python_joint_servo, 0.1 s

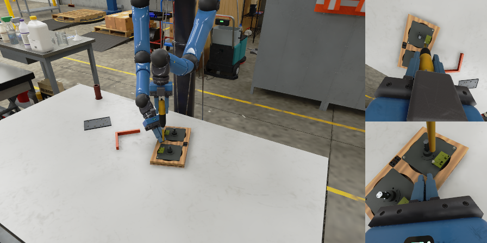R joints -27 33 42 40 -38 124, 632 169 41, 39 64 -66, 86 -51 1, 7. L joints -3 42 77 -4 -110 25, 679 201 247, 15 6 -99, 40 -92 0, 31. Torso joints 687. Base. Camera 1494 615 791, -78 -30 -55, -37 93 1
right.servo_j([-0.477, 0.573, 0.736, 0.698, -0.665, 2.162])
right.gripper.move(0.007)
left.servo_j([-0.051, 0.733, 1.341, -0.076, -1.924, 0.430])
left.gripper.move(0.031)
torso.move(0.687)
base.move(0.000, 0.000, 0.000)

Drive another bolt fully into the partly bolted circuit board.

right.servo_j([-0.474, 0.552, 0.797, 0.657, -0.710, 2.187])
right.gripper.move(0.009)
left.servo_j([-0.050, 0.750, 1.356, -0.078, -1.956, 0.427])
left.gripper.move(0.000)
